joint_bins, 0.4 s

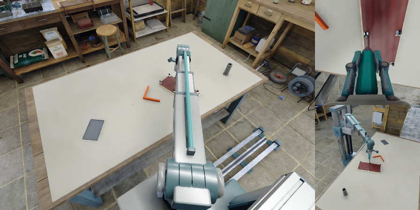R joints 37 87 130 130 1 -88 -52, 619 -430 145, -2 3 -100, 26 -97 -3, 28. Torso joints 680. Base. Camera 18 130 902, 51 -33 -79, -54 -84 0

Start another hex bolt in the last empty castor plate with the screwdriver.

128 127 128 128 128 129 128 0 128 128 128 128
